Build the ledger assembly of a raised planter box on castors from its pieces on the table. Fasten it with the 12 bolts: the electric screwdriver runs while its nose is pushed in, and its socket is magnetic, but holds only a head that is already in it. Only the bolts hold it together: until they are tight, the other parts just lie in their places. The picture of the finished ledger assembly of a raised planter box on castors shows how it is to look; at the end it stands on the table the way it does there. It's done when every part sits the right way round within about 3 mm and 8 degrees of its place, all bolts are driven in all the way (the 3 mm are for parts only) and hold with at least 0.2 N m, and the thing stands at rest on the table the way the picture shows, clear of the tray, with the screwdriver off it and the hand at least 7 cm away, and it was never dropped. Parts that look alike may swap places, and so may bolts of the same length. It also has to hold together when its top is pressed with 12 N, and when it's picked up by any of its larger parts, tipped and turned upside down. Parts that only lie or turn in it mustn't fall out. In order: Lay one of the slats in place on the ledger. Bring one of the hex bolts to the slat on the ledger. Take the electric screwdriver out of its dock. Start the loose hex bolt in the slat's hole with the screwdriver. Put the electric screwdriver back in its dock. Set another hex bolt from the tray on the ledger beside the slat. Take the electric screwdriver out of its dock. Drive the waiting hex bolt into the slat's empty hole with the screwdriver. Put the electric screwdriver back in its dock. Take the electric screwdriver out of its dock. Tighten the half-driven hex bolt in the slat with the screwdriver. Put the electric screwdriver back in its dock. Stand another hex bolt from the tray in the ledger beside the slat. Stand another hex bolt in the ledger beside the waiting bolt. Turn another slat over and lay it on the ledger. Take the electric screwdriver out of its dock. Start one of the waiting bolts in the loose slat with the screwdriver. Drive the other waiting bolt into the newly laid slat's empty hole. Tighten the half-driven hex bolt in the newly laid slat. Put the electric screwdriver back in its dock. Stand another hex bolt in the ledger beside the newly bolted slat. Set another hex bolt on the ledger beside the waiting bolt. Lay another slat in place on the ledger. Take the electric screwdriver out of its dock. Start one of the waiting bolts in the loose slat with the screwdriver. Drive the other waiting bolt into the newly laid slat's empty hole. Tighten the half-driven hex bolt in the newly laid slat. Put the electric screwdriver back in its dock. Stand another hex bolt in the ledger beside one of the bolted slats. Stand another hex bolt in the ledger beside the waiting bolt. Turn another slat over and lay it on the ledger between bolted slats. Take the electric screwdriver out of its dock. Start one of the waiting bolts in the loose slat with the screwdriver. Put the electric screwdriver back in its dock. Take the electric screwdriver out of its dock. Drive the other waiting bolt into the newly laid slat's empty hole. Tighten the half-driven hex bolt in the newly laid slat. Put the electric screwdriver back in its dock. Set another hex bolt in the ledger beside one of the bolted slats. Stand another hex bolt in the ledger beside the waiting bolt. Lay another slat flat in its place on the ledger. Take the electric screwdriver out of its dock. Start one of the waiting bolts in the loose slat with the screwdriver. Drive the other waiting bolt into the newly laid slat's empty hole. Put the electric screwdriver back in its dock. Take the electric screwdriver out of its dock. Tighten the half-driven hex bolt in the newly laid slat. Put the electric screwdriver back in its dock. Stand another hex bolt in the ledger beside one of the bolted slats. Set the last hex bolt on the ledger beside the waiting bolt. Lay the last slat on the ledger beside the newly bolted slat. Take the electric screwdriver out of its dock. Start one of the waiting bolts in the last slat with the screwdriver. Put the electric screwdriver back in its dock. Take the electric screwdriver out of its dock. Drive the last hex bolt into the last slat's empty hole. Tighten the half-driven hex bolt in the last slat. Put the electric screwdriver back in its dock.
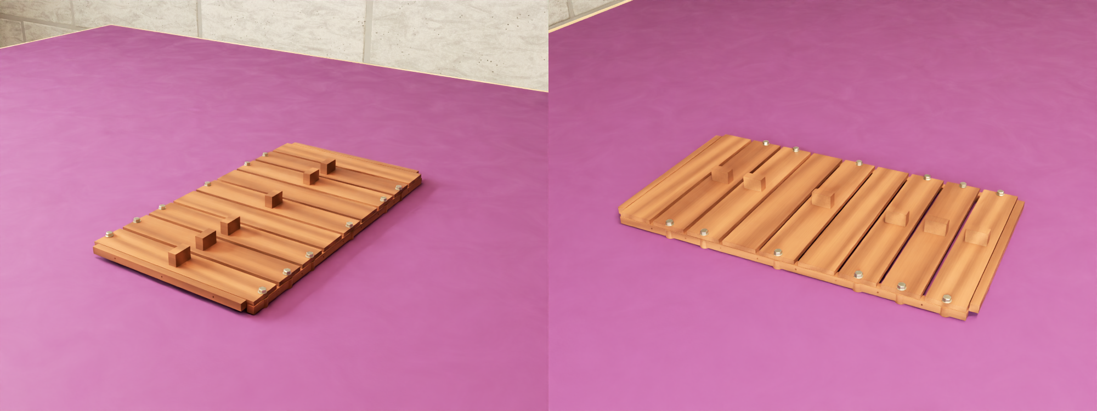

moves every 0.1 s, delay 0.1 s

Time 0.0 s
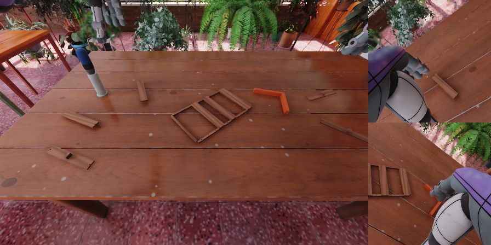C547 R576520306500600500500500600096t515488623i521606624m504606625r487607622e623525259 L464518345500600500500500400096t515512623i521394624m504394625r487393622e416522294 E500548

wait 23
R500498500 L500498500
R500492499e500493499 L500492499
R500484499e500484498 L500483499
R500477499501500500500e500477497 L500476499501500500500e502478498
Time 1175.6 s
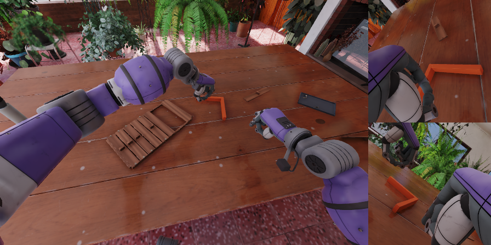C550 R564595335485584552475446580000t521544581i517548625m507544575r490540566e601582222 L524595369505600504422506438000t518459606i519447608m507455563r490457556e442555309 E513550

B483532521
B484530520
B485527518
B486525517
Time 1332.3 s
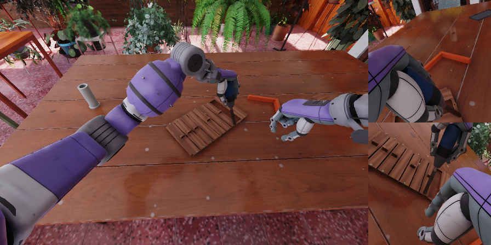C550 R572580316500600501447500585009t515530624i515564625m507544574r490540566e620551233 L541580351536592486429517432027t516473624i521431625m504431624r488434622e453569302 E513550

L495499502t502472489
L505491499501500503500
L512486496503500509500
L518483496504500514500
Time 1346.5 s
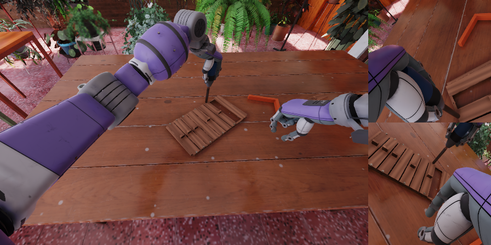C550 R572580316500600501447500585009t515530624i515564625m507544574r490540566e620551233 L528578380499600497426498433027t516473624i521431625m504431624r488434622e463548313 E513550

hold
hold
Le506510496
hold
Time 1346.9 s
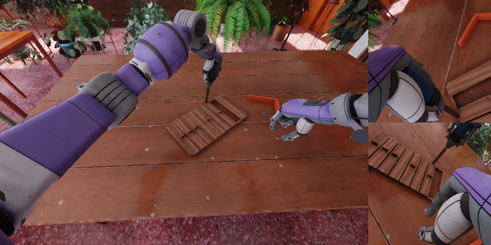C550 R572580316500600501447500585009t515530624i515564625m507544574r490540566e620551233 L528578380499600497426498433027t516473624i521431625m504431624r488434622e463548313 E513550

L500508499
L499509500
L499511500
L499511500t502471489
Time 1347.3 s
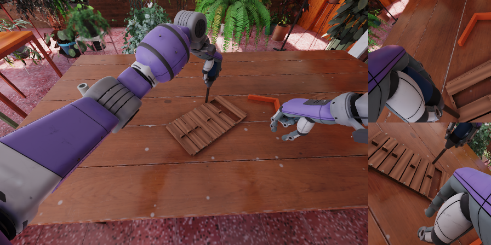C550 R572580316500600501447499585009t515530624i515564625m507544574r490540566e620551233 L528578380500600497426498433027t516473624i521431625m504431624r488434622e465550312 E513550

L499512499i500515496m500508497
L499513499
L499514500
L499514500t503472490i499517495m501506499
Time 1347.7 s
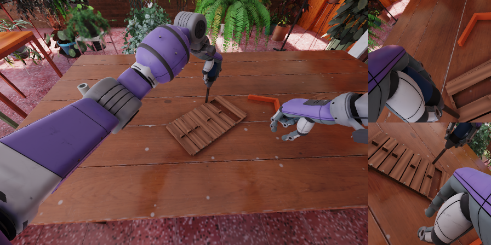C550 R572580316500600501447499585009t515530624i515564625m507544574r490540566e620551233 L529578380500600498426498433027t515473623i521431625m504432623r488434622e465550312 E513550

L499515500
hold
hold
hold
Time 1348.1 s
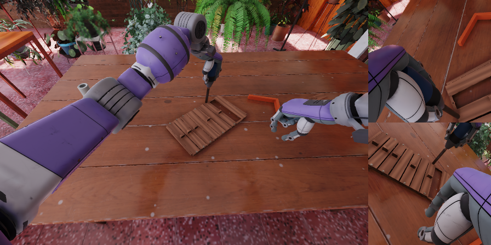C550 R572580316500600501447499585009t515530624i515564625m507544574r490540566e620551234 L529578380500600498426498433027t516473624i521432625m504432624r488434622e465550312 E513550

hold
L499515499
hold
L499515500
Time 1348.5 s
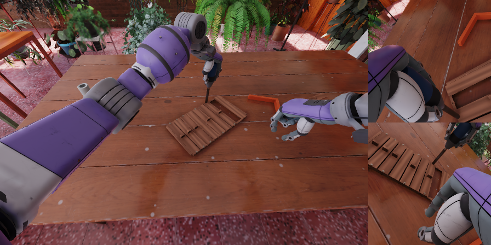C550 R572580316500600501447499585009t515530624i515564625m507544574r490540566e620551234 L529579380500600498426498433027t516473624i521432625m504432624r488434622e465550312 E513550

hold
hold
hold
L498515500
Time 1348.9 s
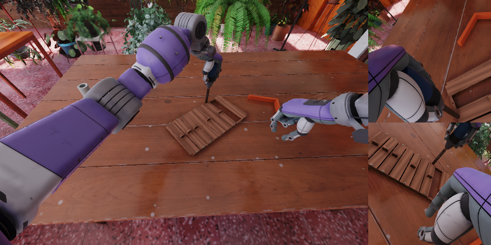C550 R572580316500600501447499585009t515530624i515564625m507544574r490540566e620551234 L529579380500600498426498433027t516473624i521432625m504432624r488434622e465550312 E513550

hold
L499515499
L499515499
hold
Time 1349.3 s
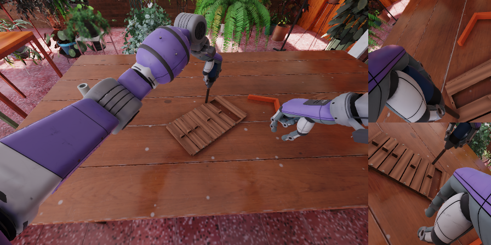C550 R572580316500600501447499585009t515530624i515564625m507544574r490540566e620551234 L529579380500600498426498433026t520473624i520431625m504432624r488434622e465550312 E513550

L498514501t492474490
L498508501t496486495i500509498m500507499r500504500
L500505499m500506499r500506500
L500499500i500511497m500505499
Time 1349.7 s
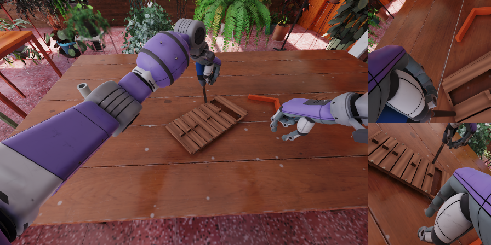C550 R572580316500600500447500585009t515530624i515564625m507544574r490540566e620551233 L528583379499600496426497433000t520452617i520443622m504438622r488435622e465552311 E513550

Lt499488495i500513496m500505500r500506500
L500500500t499487494i500514495m500504500
Li500515495m500504500r500504500
Lt499486493i499516494m500504499r500504500
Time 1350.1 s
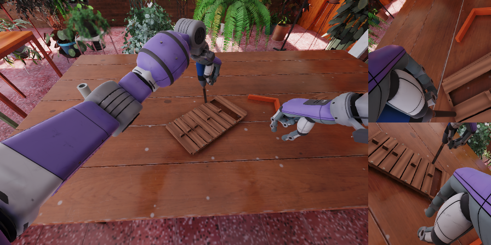C550 R572580316500600501447500585009t515530624i515564625m507544574r490540566e620551233 L528583380499600497426497433000t519450618i521442624m504446622r488443622e465552311 E513550

Li499517493
Lt500485493i499517493m500502500r500503500
Li499518493m500502500
hold
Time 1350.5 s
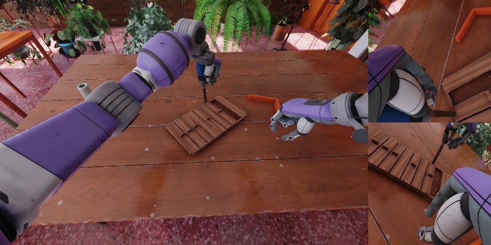C550 R572580316500600501447500585009t515530624i515564625m507544574r490540566e620551233 L528583380499600497426497433000t519450619i522443625m504449622r488446622e465552311 E513550

Lt500484491i499519492m500503499r500502500
Lt501484491i501520492
hold
Lt501485492r500502499
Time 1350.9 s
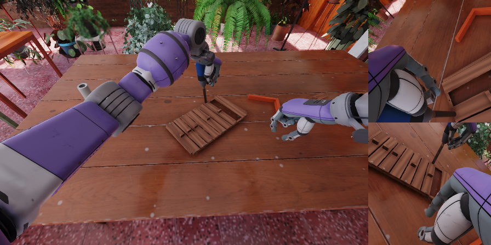C550 R572580316500600501447500585009t515530624i515564625m507544574r490540566e620551233 L528583380499600497426497433000t517446618i526449624m504450622r488448622e465552311 E513550

L500499500t502490495i494508496m500503499
L500500500r500505498
Li496507497
L499499500t504491496i499510496
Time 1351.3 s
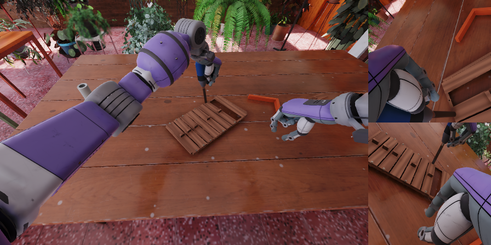C550 R572580316500600501447500585009t515530624i515564625m507544574r490540566e620551233 L528583379499600497426497433000t513442616i521453622m503449622r487449622e465552311 E513550

L499499500t505491495
Lm501505498
hold
Lt503491495i495506497
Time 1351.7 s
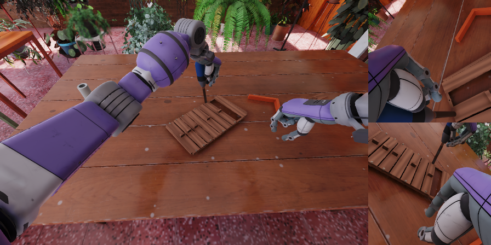C550 R572580316500600501447500585009t515530624i515564625m507544574r490540566e620551233 L528583379499600496426497433000t516441616i524456622m504450622r487451621e464552311 E513550

hold
L500500500i496508496
Lt505491495i499511494
hold
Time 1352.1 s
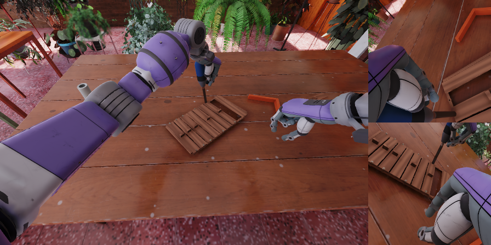C550 R572580316500600501447500585009t515530624i515564625m507544574r490540566e620551233 L528583380499600497426497433000t513441616i520453623m503450623r487451621e464552311 E513550

hold
Li500510495
hold
hold
